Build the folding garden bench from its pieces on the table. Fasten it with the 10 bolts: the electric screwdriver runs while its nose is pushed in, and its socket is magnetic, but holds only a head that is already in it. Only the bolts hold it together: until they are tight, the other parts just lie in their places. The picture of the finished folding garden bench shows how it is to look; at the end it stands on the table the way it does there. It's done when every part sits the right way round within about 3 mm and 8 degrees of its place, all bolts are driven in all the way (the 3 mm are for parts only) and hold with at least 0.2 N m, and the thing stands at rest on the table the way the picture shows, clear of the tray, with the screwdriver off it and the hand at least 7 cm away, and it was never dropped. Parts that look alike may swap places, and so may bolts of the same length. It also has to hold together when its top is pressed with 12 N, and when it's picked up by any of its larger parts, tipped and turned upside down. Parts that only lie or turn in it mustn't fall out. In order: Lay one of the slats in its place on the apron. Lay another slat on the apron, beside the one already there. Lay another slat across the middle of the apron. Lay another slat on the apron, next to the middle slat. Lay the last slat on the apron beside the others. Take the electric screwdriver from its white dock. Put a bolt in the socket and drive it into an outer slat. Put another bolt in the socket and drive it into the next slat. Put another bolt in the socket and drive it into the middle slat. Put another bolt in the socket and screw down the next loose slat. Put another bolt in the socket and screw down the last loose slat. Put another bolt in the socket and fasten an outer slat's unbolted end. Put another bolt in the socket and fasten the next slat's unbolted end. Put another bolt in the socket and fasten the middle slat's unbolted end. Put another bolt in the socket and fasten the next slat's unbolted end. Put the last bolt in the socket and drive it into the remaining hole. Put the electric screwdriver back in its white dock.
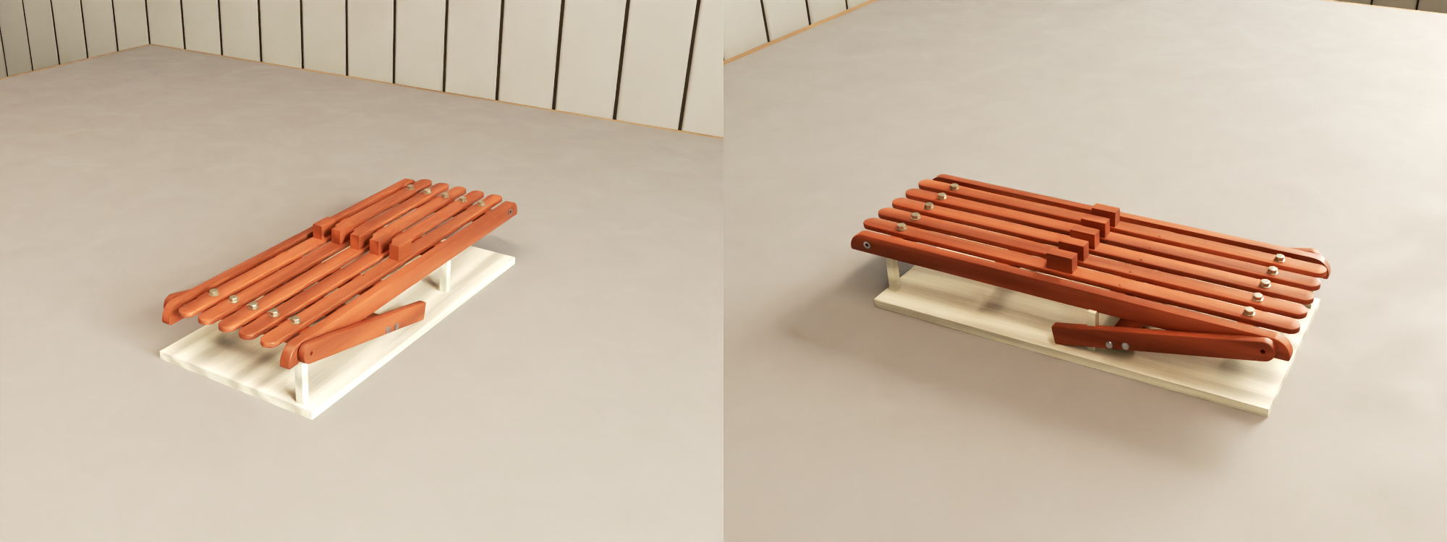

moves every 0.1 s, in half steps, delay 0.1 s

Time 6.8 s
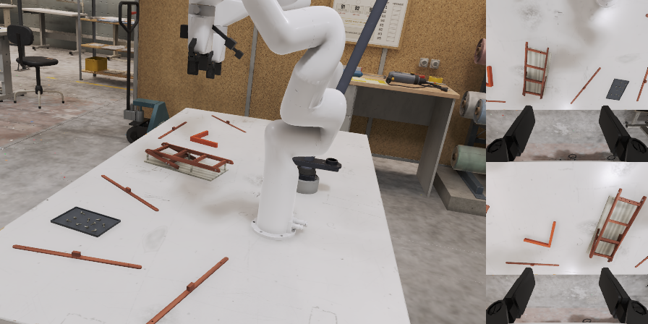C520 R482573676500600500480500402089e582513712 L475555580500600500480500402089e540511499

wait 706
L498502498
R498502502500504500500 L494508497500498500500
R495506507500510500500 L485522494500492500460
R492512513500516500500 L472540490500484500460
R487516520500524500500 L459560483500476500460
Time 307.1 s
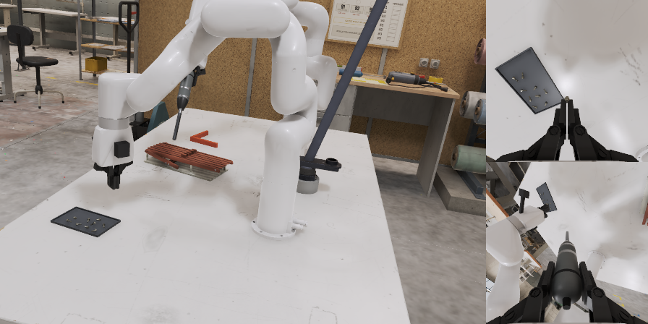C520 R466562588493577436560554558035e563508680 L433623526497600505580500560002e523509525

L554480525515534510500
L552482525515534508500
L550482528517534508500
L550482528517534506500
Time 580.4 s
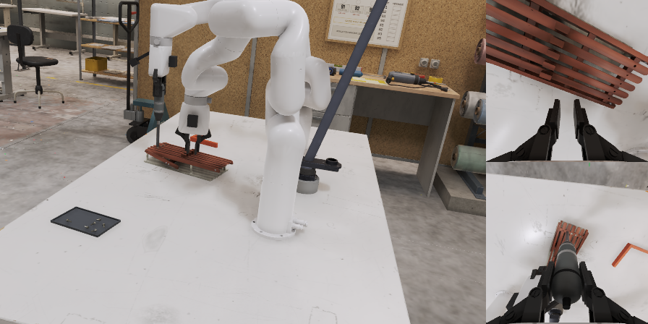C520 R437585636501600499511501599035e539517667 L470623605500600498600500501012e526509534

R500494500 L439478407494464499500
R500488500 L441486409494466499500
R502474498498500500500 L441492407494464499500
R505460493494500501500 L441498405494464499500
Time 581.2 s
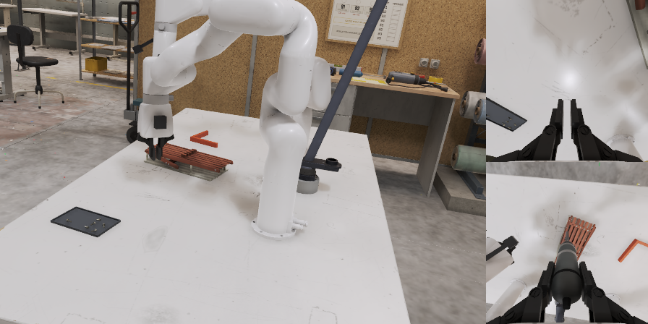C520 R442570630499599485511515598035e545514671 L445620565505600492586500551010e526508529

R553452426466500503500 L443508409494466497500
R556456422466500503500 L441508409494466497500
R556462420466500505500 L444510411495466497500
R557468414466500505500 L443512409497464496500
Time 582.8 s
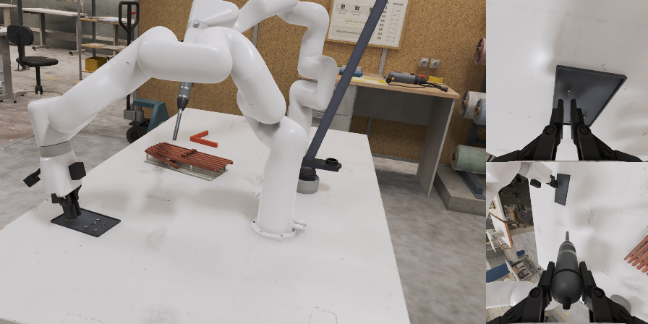C520 R467562588493576436508565576035e563508680 L407641506522597496520500598010e488530508

R500498502498500500500 L500504500
hold
hold
R500496500
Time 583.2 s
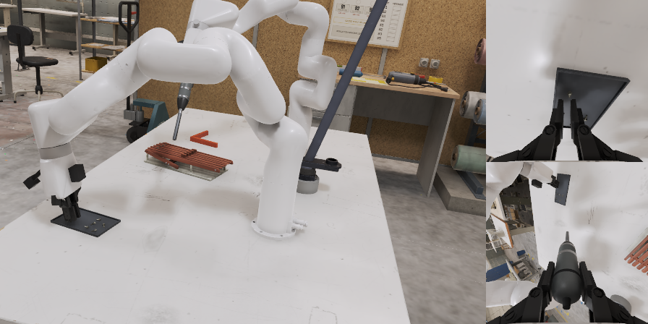C520 R467562588493576435508565576035e563508680 L407641506522598495520500598010e488531508

hold
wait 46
L500500502
L501500504
L503500506
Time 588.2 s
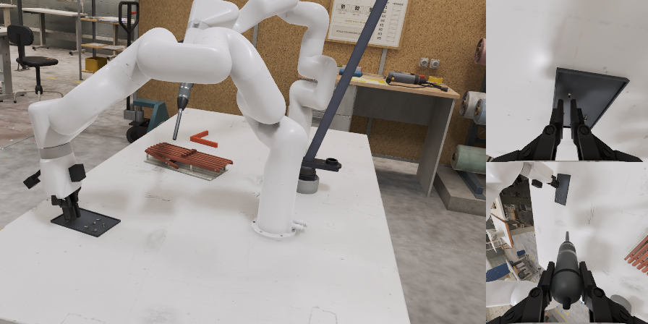C520 R467562588493576435508565576035e563508680 L407641506522598495520500598010e488530508

hold
L500502502
hold
L500504500
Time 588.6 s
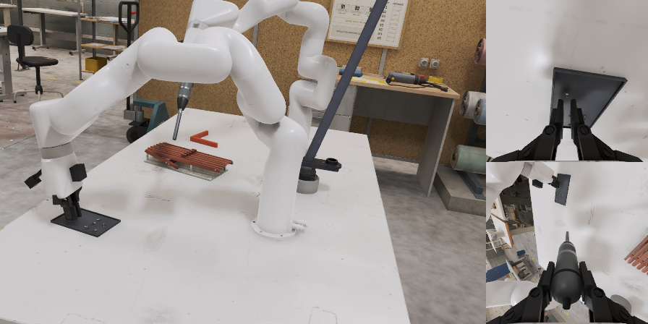C520 R467562588493576435508565576035e563508680 L407642507522598495520500598010e488530508

L500506500
L500508500
L500508500
L500506500
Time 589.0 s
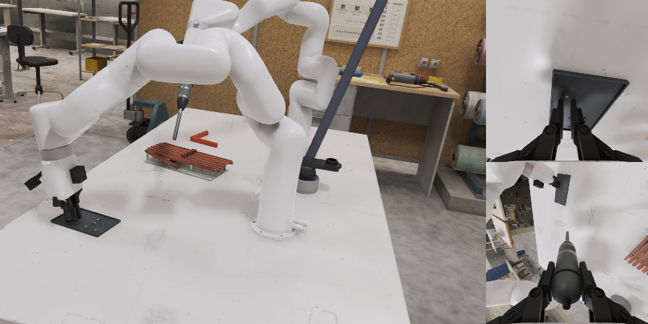C520 R467562588493576435508565576035e563508680 L407643507522598495520500598010e487531508

L500506500
hold
L500502500
hold
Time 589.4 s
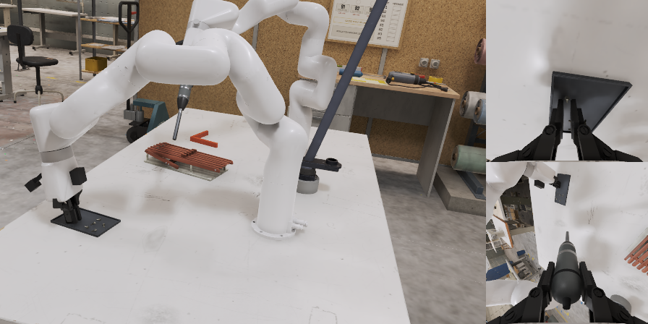C520 R467562588493576435508565576035e563508680 L407644507522598495520500598010e487531508

hold
L500500500500500500497
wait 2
L500502500500500500505
hold
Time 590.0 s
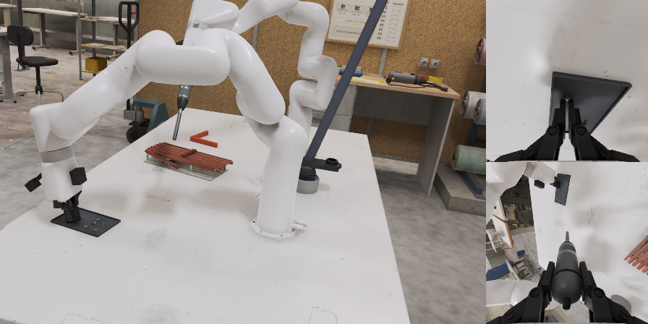C520 R467562588493576435508565576035e563508680 L407644507522598495520500598004e487531508

hold
hold
hold
hold
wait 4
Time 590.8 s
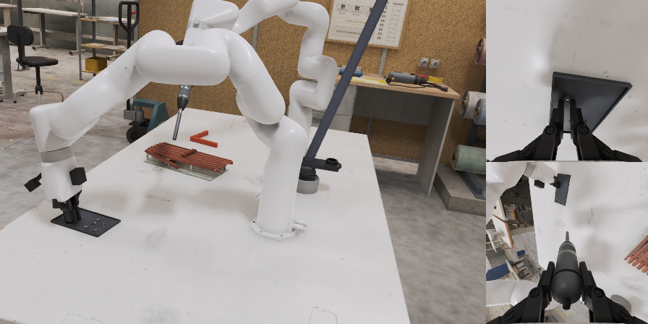C520 R467562588493576435508565576035e563508680 L407644507521598495520500598009e487531508

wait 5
L502500502500500498495
hold
L500502500500500500491
hold
hold
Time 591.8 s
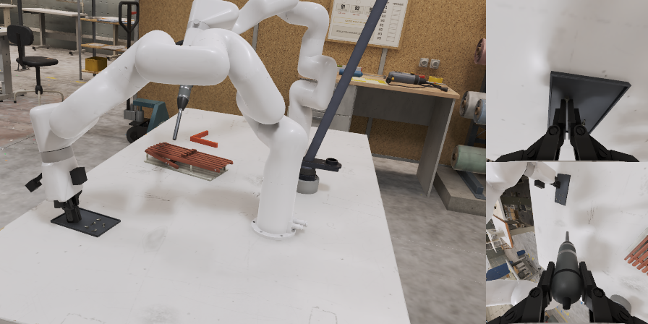C520 R467562588493576435508565576035e563508680 L407644507522597496520500598002e487531508

hold
L500500498
hold
hold
L500498500
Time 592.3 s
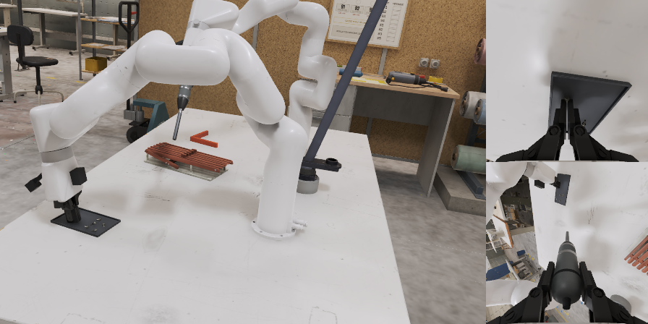C520 R467562588493576435508565576035e563508680 L407644507522597495520500598002e487531508

L500496500
L500492500
L498488500
L498486500
L498488500
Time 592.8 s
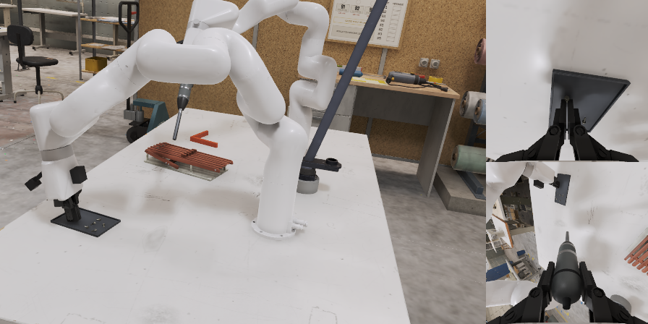C520 R467562588493576435508565576035e563508680 L407642507522597495520500598002e487530508

L500490500
hold
hold
hold
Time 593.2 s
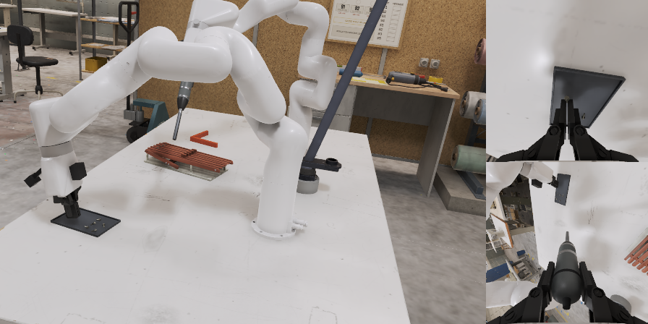C520 R467562588493576435508565576035e563508680 L407640507522597495520500598002e488530508

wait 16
L500496500
L500492502
L502482502500506502500
L506474503503512504500
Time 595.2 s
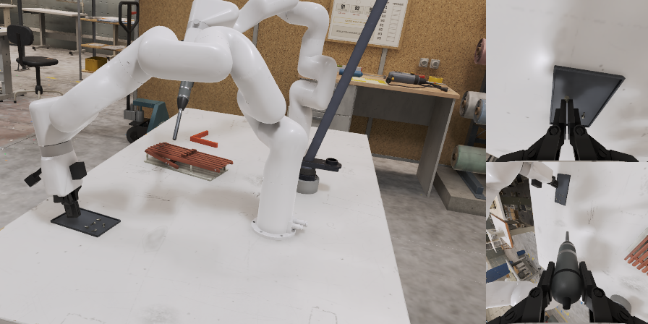C520 R467562588493576435508565576035e563508680 L407639507522598495520500598002e489529508

L513464506505520507500
L522460511507526509500
L529462518510532513500
L533470522510534511500
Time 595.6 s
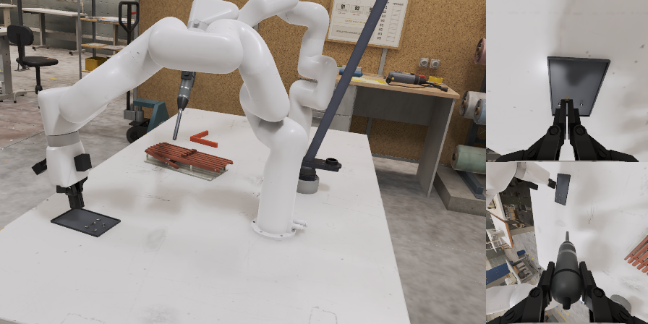C520 R467562588493576435508565575035e563508680 L410632509515599496536498593002e498521509

L539476521512534511500
L540478525512534511500
L541480523511532509500
L544482526513534508500
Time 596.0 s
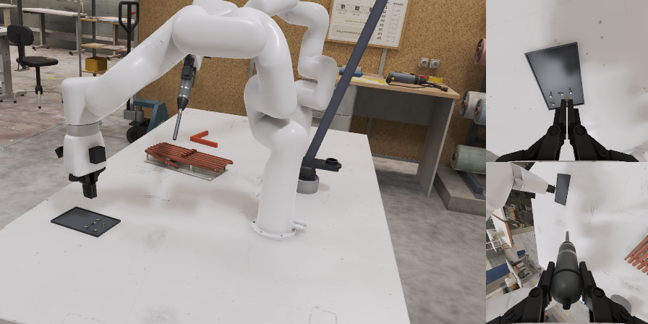C520 R467562588493576435508565576035e563508680 L420626515506600502561495579002e510514513

L544484524513534508500
L544486526513534506500
L544486528515534506500
L544486526515532504500
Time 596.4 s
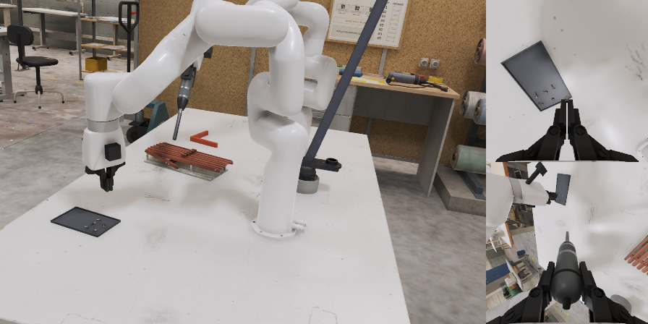C520 R467562588493576435508565576035e563508680 L429623520502599510579492560002e520510518

L544486526515532504500
L542486529515534504500
L544488526514534502500
L544488530516534500500
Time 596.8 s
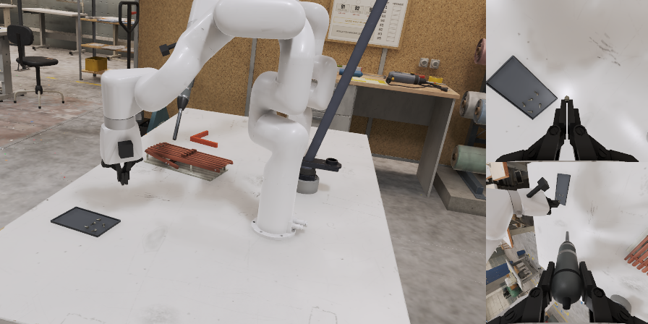C520 R467562588493576435508565576035e563508680 L439620526503598520592489538002e528508525

L542484531516536500500
L544486530516534498500
L542484531516534498500
L543484533516534496500
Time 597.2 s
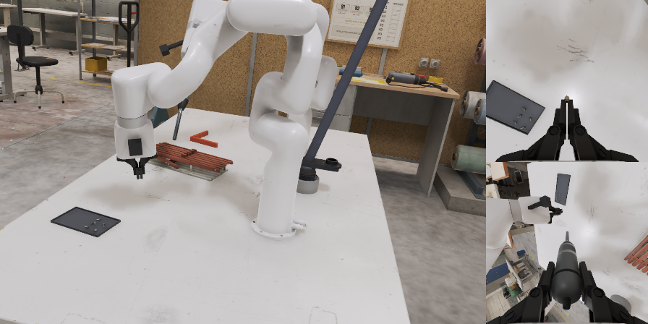C520 R467562588493576435508565576035e563508680 L448617533510595530598486512002e534507529

L539482531514534496500e515500518
L539480533516534496500
L537478533515534494500
L535474534513534494500
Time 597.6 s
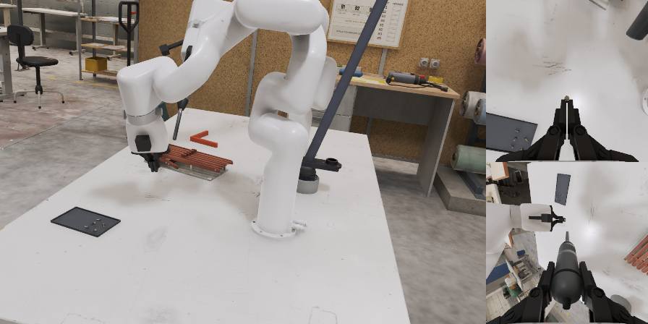C520 R467562588493576435508565576035e563508680 L455613539518592535598484490002e538508532

L527474533511530492500
L518472530511524494500
L513476524507518495500
L507480519504512497500
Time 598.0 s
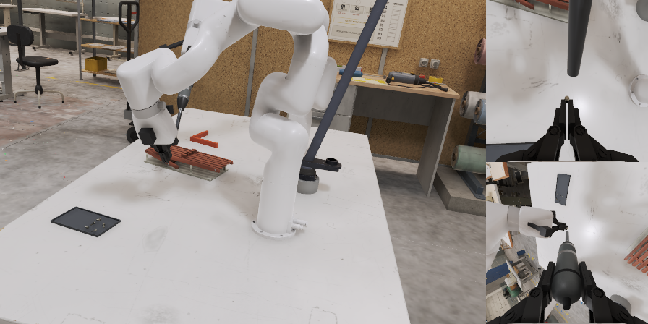C520 R467562588493576435508565576035e563508680 L461607546529588538593483468002e539508533

L504488512
L499492504
hold
hold
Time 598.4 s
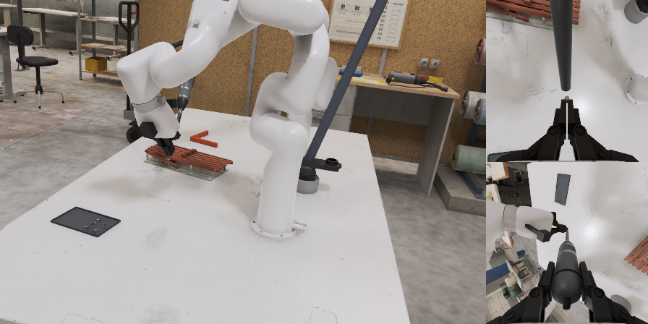C520 R467562588493576435508565576035e563508680 L461605547531587537592482465002e539508533

hold
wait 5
L500500502
hold
hold
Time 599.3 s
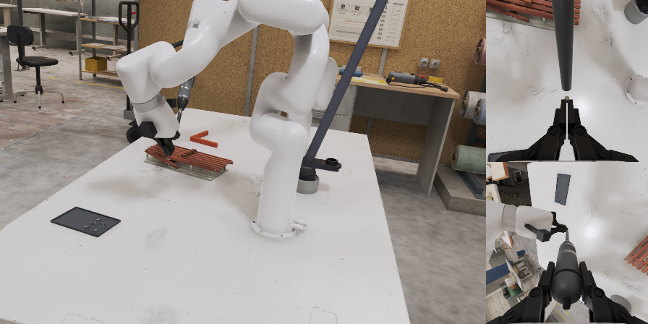C520 R467562588493576435508565576035e563508680 L461605548531587537592482465002e539508533

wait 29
L501492506500502498500
L502484512
L502482516498502498500
L502486512498500498500
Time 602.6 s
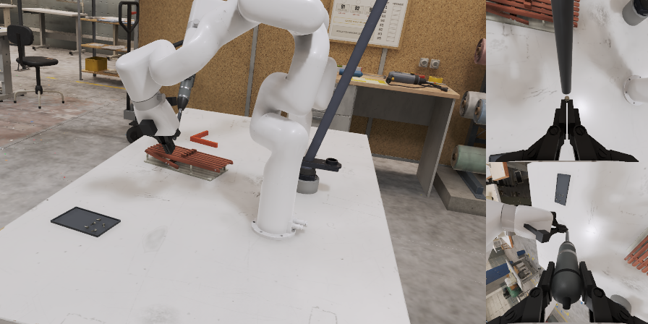C520 R467562588493576435508565576035e563508680 L461603550532587537592481465002e540508533

L499486508
L499490504500500498500
L501494504
L501496506
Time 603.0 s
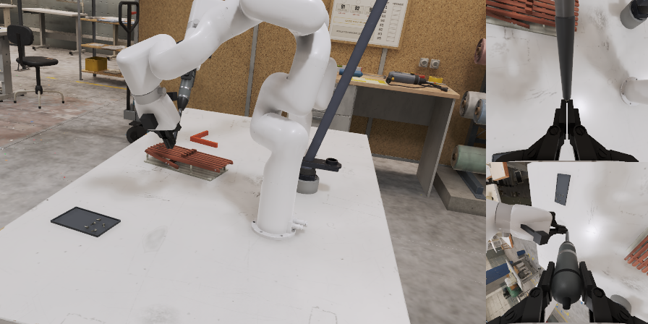C520 R467562588493576435508565575035e563508680 L461601551533587536591480465002e540508533

hold
hold
hold
hold
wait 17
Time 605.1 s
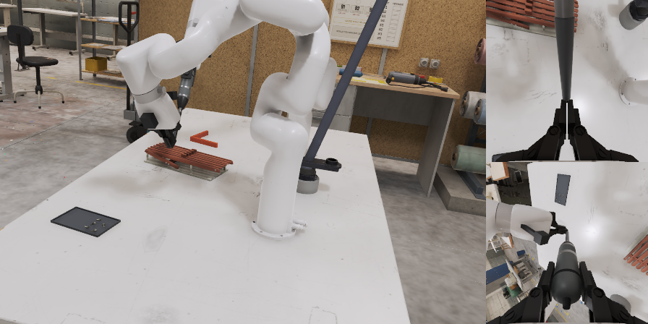C520 R466562589493576435508565576035e563508680 L461601551533587536591480465002e540508534

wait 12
L498502500
hold
hold
hold
hold
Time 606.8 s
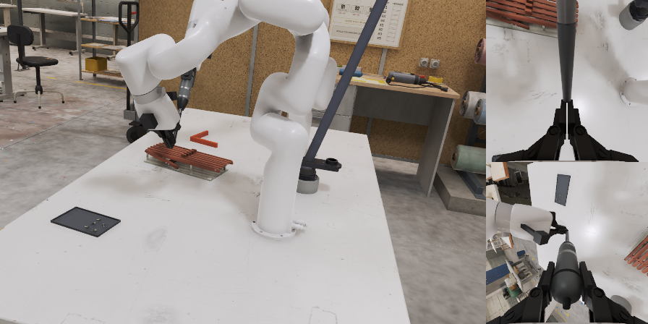C520 R467562588493576435508565576035e563508680 L461601551534587536591479464002e539508533

L500498500
L500496500
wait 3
R500500500
hold
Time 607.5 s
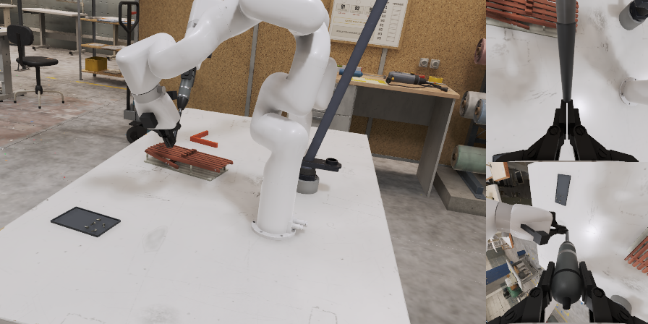C520 R466562588493576435508565575035e563508680 L461601551533587536591480465002e540508533

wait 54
L500500500500500500514
L500500500500500500504
hold
R500494502
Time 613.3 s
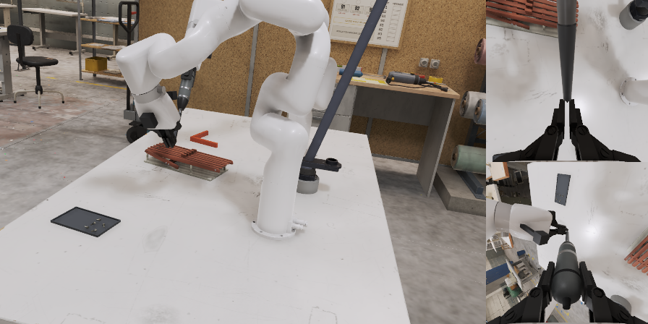C520 R467563588493576436508565576035e563508680 L461601551533587536591480465016e540508533

R497488506
R493482521504500499500
R489480538510500499500
R477476556516500498500 L500504500
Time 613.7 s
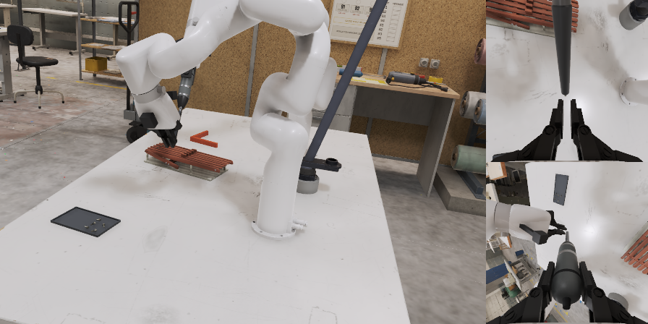C520 R466560592494578438509562578035e563508681 L461601551533587536591480465010e540508533

R465480569524500497500 L498508498
R448494582532500496500 L494518503498500502500
R441508587536500495500 L487528510497502505510
R435522587536500495500 L482536531493504507500
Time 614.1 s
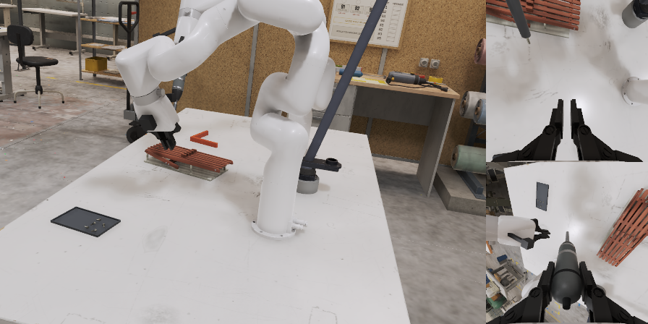C520 R456559608496590457510543590035e557509678 L460604552532588535591480464010e538508532

R433530584536500497500 L481540551489504512500
R432540580538500497500 L486534577486504514500
R437548571536500495500 L494528588486504514500
R446554560532500496500e446532461 L501520599486504516500
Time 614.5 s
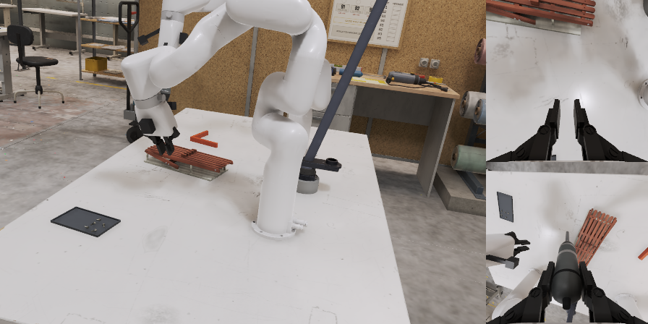C520 R442566625499598482511518598035e544514671 L457611566526593526592485463020e535508532

R458556544528500498500 L509520600488504516500
R471548526522500499500 L518518605488504516500
R484538516514500498500 L524518602486504514500
R493522507 L530516599486504516500
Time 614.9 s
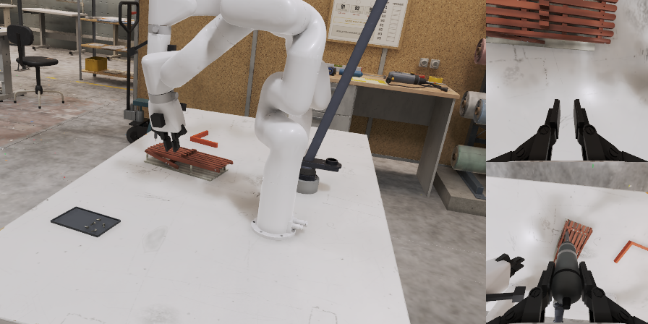C520 R436577632501600498511501599035e537519665 L461616590516598514592490461020e533508533

R498510502 L535518598488506516500
R500502500 L542524589488504516500
L545530581488504516500
L546538572490504515500e435514495
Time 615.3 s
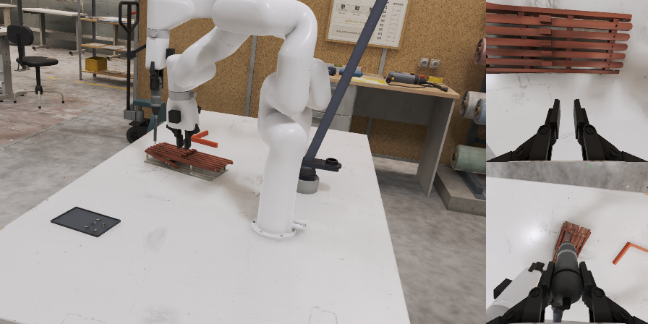C520 R435578632501600498511501599035e537519665 L468621606507600506591496459020e525509532

L540542557492504513500
L529538536493502509500
L521534521497502506500
L507524505499500504500
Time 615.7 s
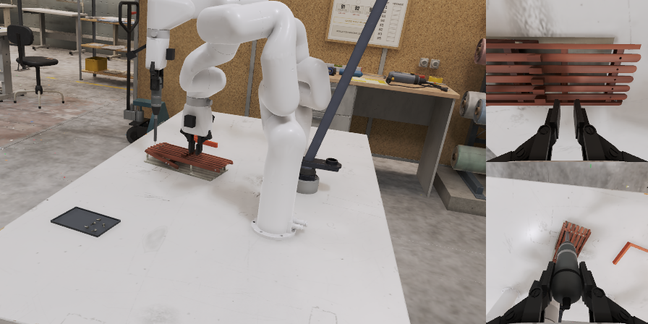C520 R436578632501600498511502599035e537519665 L475629615501600500590500457020e513512533

L504512501
L500506502
L500510498
L497512496
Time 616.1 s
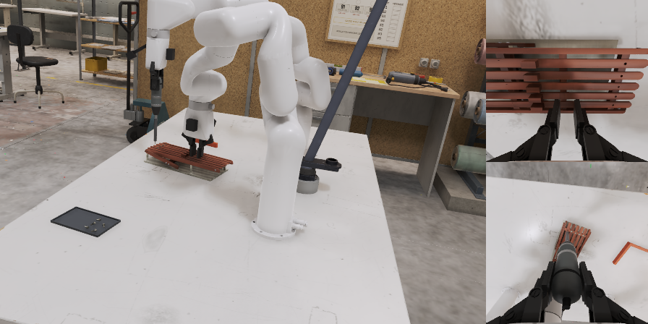C520 R436578632501600498511502599035e537519665 L475632615500600500590500457020e512513534

L500512500
L500510500
R500498500 L502508500
L502508498
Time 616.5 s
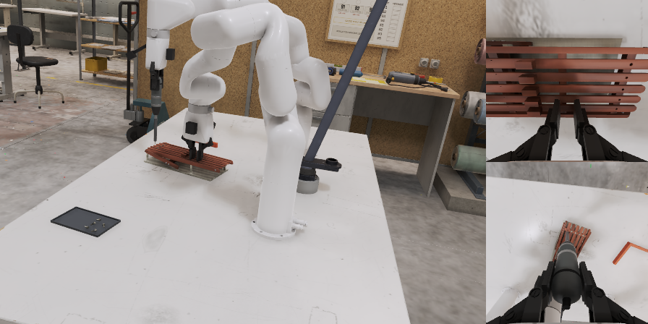C520 R436578632501600498511502599035e537519665 L475633615500600500590500457020e510514534

L501512494
L503512494
hold
hold
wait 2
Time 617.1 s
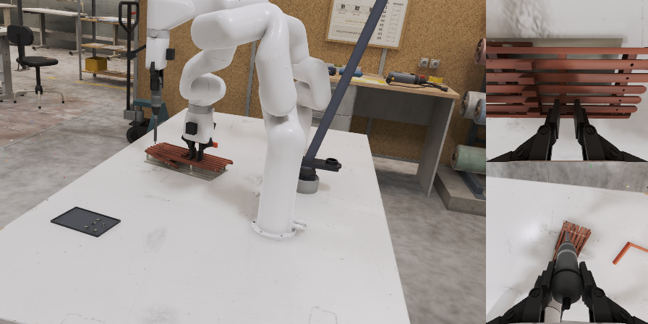C520 R436579632501600498511502599035e537519665 L475633615500600501590501457020e510514534

hold
hold
hold
hold
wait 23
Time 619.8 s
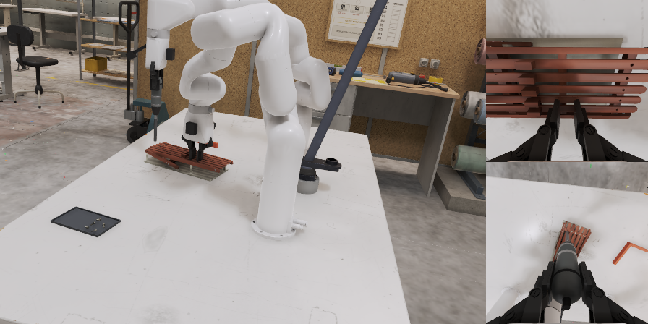C520 R436579632501600498511502599035e537519665 L475633615500600501590501457020e510514534

hold
hold
hold
hold
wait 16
